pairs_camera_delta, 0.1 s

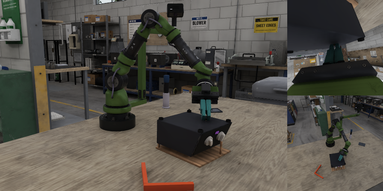R 220 71 886, -11 75 -66, 99 3 -14, 6. Camera 378, 0 -98 -20

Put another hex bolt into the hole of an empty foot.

position x=+2 y=-19 z=-5 rotation rx=+2.2 ry=+0.1 rz=-0.3 grip=-2
